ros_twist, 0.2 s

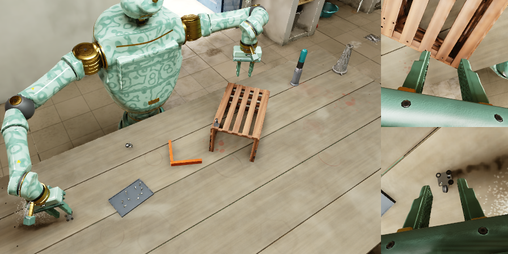R 509 -542 53, 8 26 -96, -37 -89 -27, 36. L 401 327 252, 0 0 -100, -57 -82 0, 40. Base. Camera 1195 -448 1038, -59 37 -72, 53 85 1

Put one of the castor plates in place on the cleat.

right_twist: {linear: {x: -0.002, y: 0.008, z: -0.022}, angular: {x: -0.10, y: -0.24, z: 0.04}}
right_gripper: {position: 0.036}
left_twist: {linear: {x: 0.000, y: 0.000, z: 0.000}, angular: {x: 0.00, y: 0.00, z: 0.00}}
left_gripper: {position: 0.040}
cmd_vel: {linear: {x: 0.000, y: 0.000}, angular: {z: 0.00}}
